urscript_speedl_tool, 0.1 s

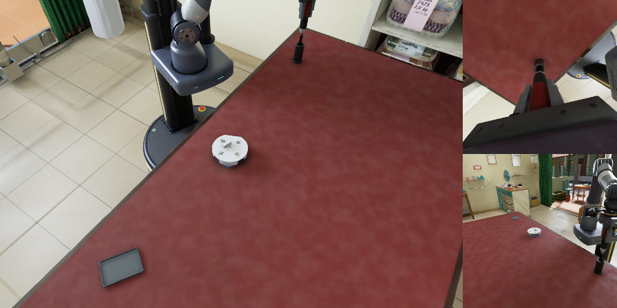R 307 736 1322, 0 100 0, -92 0 -40, 31. Base. Camera 966, 0 78 62, 100 0 0

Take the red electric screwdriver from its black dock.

speedl(in_tool([0.038, 0.072, -0.140, 0.00, 0.00, 0.00]), a=5)
rq_move(255)
set_base([0.000, 0.000, 0.00])
